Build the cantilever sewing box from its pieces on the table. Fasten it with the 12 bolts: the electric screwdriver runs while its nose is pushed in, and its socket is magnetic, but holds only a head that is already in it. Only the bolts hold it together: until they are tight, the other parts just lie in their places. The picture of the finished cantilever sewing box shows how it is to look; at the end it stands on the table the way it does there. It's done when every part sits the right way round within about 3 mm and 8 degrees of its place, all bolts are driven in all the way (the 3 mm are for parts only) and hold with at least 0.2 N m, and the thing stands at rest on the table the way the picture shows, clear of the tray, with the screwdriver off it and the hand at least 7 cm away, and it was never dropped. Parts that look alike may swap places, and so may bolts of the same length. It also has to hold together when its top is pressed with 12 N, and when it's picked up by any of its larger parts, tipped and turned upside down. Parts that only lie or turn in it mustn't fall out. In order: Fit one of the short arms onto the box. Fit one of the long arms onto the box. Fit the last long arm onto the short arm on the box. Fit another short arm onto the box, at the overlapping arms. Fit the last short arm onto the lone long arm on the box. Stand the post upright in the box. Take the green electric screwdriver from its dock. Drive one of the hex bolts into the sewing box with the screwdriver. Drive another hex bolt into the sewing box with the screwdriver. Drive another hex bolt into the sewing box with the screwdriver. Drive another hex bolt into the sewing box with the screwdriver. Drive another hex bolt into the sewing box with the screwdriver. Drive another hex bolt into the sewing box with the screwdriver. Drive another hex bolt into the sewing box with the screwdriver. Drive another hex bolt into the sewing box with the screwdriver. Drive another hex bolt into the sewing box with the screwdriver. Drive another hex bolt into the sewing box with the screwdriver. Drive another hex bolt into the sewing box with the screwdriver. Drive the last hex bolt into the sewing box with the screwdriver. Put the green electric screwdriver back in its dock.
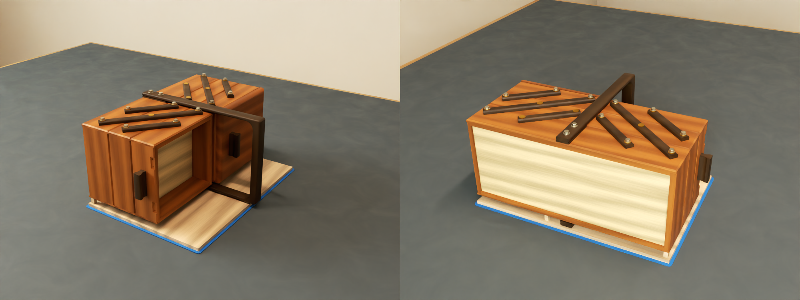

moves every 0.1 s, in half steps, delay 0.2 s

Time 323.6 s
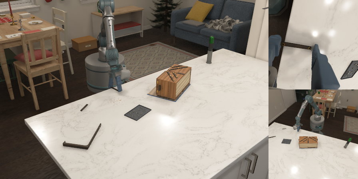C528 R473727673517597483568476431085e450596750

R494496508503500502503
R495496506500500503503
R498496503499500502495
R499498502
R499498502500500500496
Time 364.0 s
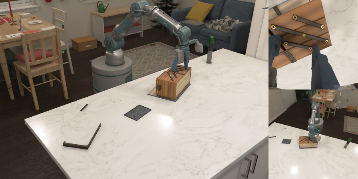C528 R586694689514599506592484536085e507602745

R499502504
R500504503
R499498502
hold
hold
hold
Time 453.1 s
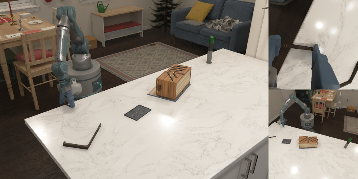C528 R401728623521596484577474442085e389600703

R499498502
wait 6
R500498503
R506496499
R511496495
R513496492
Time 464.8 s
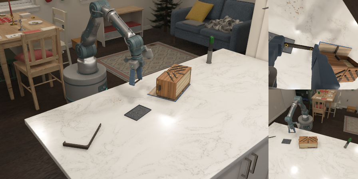C528 R507692649510598515551482584078e443594706

R558482535500468500500
R563480539499462502500
R568478540497458500500
R570480539498458499500
R570480539500458500500
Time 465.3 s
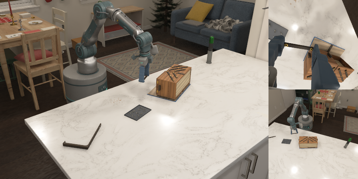C528 R521688656505598517530483594078e451597707

R569482541500458500500
R568486540500458500500
R564494535498464499500
R555506526500472500500
R539518518500484500500
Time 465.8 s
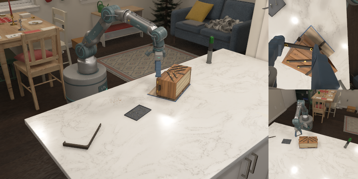C528 R538684665498599517493483598078e464605709

R522520511
R508510506
R500500503
hold
hold
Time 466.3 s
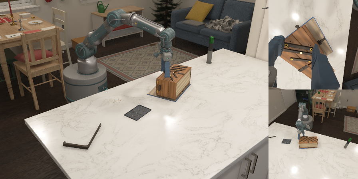C528 R546688668497599516484483597078e468609708

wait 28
R498502503
R498510503498500499500
R499516504
R499516504496500499500
R499514502
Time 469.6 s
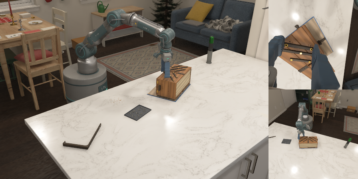C528 R546689668497599516484484597078e468609709

R499510502
R499508502
hold
hold
hold
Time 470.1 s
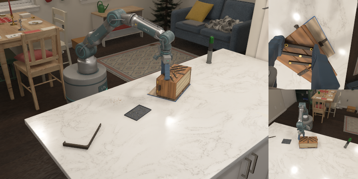C528 R546693669497599514484485598078e469609709

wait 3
R496498502
R496500502
R499502502
R499502502
R499502502
R499502502
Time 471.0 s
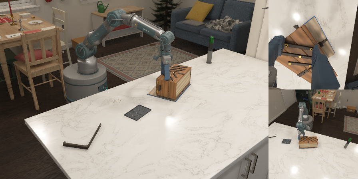C528 R546693669497599514484486598078e469609709

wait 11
R499500502
hold
hold
R498502503
hold
hold
hold
hold
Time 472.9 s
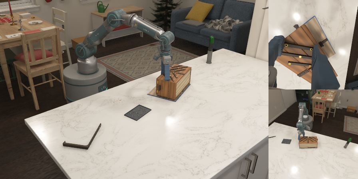C528 R546694669498599514484486598078e469609709

hold
hold
hold
hold
hold
hold
hold
R498500503
hold
hold
R499502502
hold
hold
hold
hold
hold
hold
hold
hold
hold
hold
hold
R498500503
hold
hold
R499502502
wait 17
R498500503500500500514
R498500503500500500507
R499500502
hold
hold
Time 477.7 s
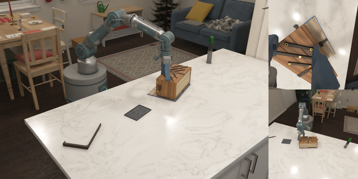C528 R546694669497599514484485598090e469609709

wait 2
R498498503
R498496503
R498492503
R498480503
R498458503
R499448502
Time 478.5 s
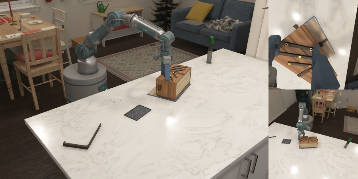C528 R546693669497599514484485598085e468609709

R499462502
hold
hold
hold
hold
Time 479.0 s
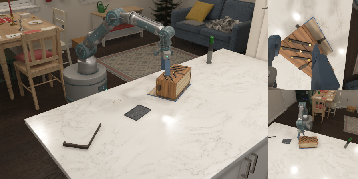C528 R546686669497599514484485598085e468608710

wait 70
R496488499500498500500
R489472492500496500500
R478464479498490499460
R466474465500478497460
R455490452500464497460
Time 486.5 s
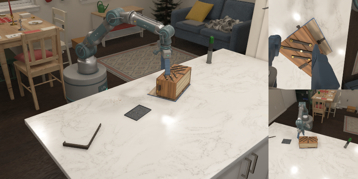C528 R544682667497599514480486597085e466607709

R447502447500452497460
R441508442498446496489
R436512438499442494500
R436514435499440494500
R436516438498440496500
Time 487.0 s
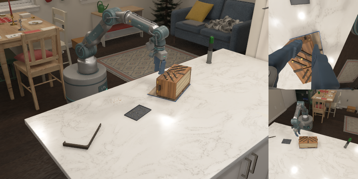C528 R531683653496599513443487581032e460605704

R440516443498444496500
R447514451500450497500
R454512458500462497500
R462512464498474499500
R470508473498486499500
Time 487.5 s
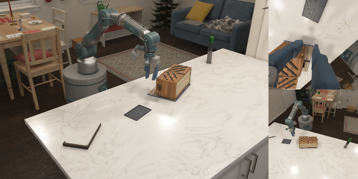C528 R517687638494599511412490547032e455605698

R484502488
hold
R499496504
hold
hold
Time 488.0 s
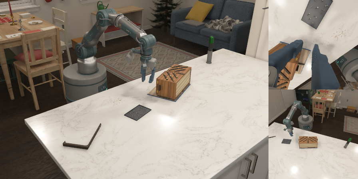C528 R513688635494599510409491541032e454605697

hold
B500497500
B499488500
B499475500
B498460500
B498448500
B497440501
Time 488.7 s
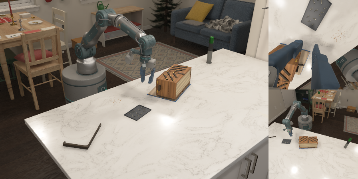C528 R511688629494599510410491542032e450605689

B497436501
B497435500
B497437500
B497444500
B498454500
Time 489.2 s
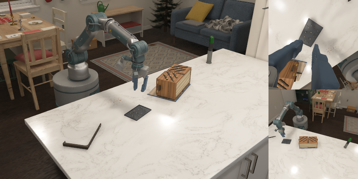C528 R498688601494599510410491542032e437605660

B498467500
B499482500
hold
hold
hold
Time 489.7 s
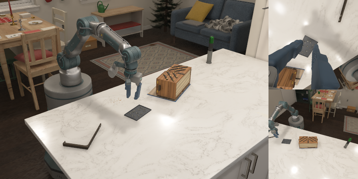C528 R491688585494599510409491541032e431605647

hold
hold
hold
hold
hold
